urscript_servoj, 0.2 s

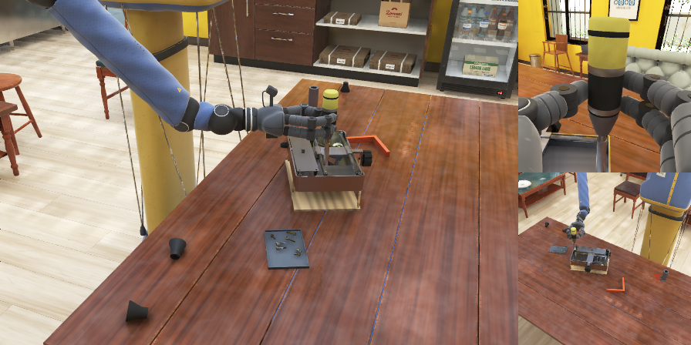R joints 2 78 -63 108 50 11 151, 628 -481 265, 92 40 -1, 40 -92 0, 31, tips 0 -27 176, 15 26 178, -15 27 178. Torso joints 924. Base. Camera 870 -1639 757, -30 82 -48, 94 35 1
servoj([0.0365, 1.3574, -1.1018, 1.8861, 0.8806, 0.1981, 2.6394])
rq_move(203)
set_thumb([0.000, -0.027, 0.176])
set_index([0.015, 0.026, 0.178])
set_middle([-0.015, 0.027, 0.178])
set_torso([0.924])
set_base([0.000, 0.000, 0.0000])

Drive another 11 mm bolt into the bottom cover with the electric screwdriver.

servoj([0.0293, 1.4223, -1.0916, 1.8619, 0.8878, 0.2442, 2.6431])
rq_move(228)
set_thumb([0.000, -0.006, 0.168])
set_index([0.015, 0.010, 0.172])
set_middle([-0.015, 0.010, 0.173])
set_base([0.000, 0.000, 0.0005])
